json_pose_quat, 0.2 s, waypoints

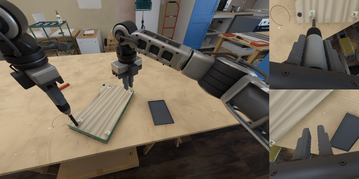R 471 57 159, 0 0 -100, 71 -71 0, 14. L 331 260 212, 1 0 -100, -50 -86 0, 32. Base. Head 4 42. Camera 123 6 451, 74 5 -67, 7 -100 0
{"right": {"position": [0.471, 0.057, 0.159], "rotation": [0.001, 0.924, 0.382, 0.001], "gripper": 0.014}, "left": {"position": [0.331, 0.260, 0.212], "rotation": [0.000, 0.966, -0.260, 0.004], "gripper": 0.032}, "base": [0.000, 0.000, 0.000], "head": [0.069, 0.732]}

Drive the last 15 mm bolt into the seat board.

{"right": {"position": [0.472, 0.056, 0.158], "rotation": [0.000, 0.924, 0.383, 0.001], "gripper": 0.013}, "left": {"position": [0.331, 0.261, 0.207], "rotation": [0.004, 0.964, -0.265, 0.004], "gripper": 0.000}, "head": [0.067, 0.733]}
